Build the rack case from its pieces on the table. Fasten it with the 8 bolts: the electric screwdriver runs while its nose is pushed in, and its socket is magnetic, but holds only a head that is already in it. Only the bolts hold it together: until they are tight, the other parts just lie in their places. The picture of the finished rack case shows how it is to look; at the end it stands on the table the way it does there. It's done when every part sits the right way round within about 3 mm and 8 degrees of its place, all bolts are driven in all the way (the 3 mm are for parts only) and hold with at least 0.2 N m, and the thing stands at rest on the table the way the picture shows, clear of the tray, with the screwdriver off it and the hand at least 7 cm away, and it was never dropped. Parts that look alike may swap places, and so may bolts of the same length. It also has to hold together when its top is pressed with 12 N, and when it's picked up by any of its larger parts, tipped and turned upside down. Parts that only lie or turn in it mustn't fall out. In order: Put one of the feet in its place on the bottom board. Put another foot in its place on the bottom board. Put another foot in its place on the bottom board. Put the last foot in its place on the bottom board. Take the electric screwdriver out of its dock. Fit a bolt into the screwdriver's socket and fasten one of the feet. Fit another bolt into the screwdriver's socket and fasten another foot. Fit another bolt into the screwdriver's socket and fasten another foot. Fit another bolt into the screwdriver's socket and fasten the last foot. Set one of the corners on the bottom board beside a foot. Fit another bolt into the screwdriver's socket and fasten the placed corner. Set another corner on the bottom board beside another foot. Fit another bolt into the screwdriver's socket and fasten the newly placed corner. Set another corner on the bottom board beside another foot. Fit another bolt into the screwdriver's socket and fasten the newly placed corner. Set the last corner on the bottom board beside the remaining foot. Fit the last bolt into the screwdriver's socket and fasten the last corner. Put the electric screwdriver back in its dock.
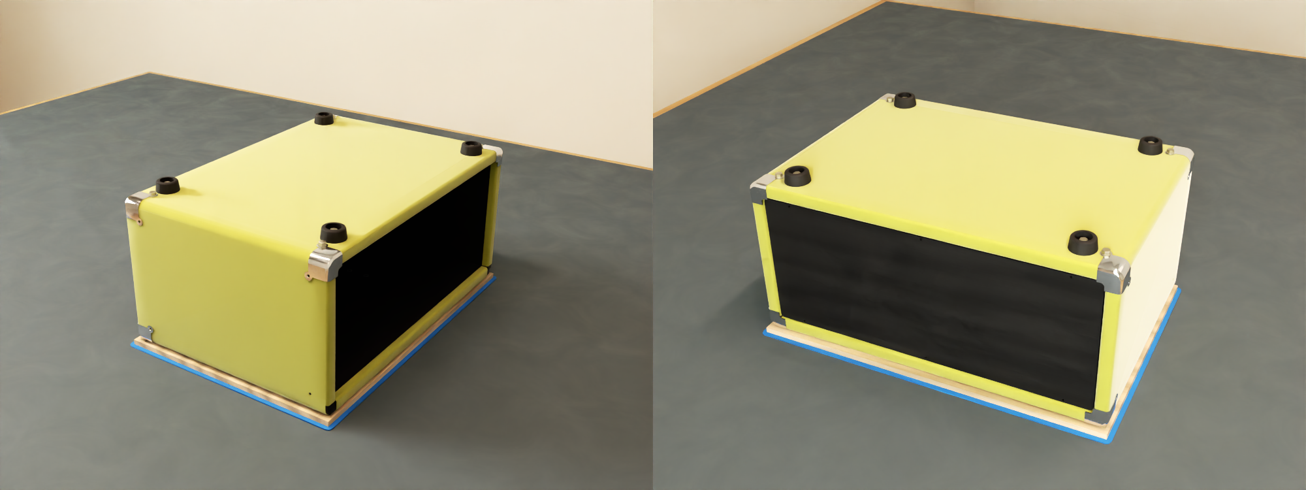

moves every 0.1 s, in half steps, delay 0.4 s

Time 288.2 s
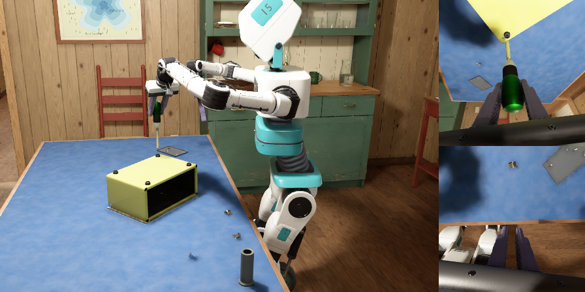C520 R485656779515599502502498600015e518607838 L433633711475584548412500453038e497591618

L502500499
L501506497
L500514496
L500520496
L500522496
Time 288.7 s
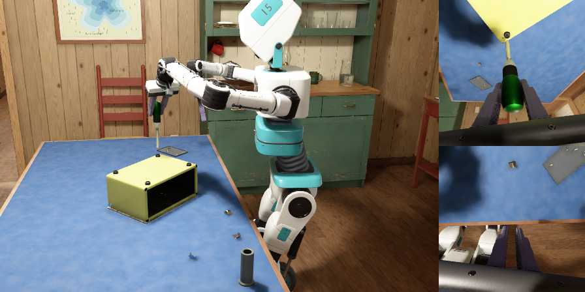C520 R485656779515599502502498600015e518607838 L433633711475584548412500453038e497591618

L501518497
L502512499
L500508500
L497504499
